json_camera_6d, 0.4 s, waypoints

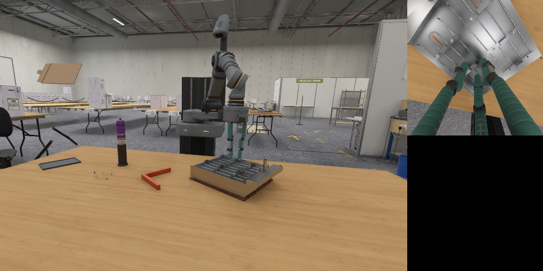R 125 79 804, -2 99 16, -66 10 -74, 34. Base. Camera 1086, 2 -98 -19
{"arm": {"position": [0.125, 0.079, 0.804], "rotation": [0.747, 0.124, -0.654, -0.665, 0.103, -0.740], "gripper": 0.034}, "base": [0.000, 0.000, 0.000]}

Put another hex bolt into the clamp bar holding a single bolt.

{"arm": {"position": [-0.024, 0.063, 0.796], "rotation": [0.914, 0.090, -0.395, -0.404, 0.142, -0.904], "gripper": 0.034}, "base": [0.000, 0.000, 0.000]}
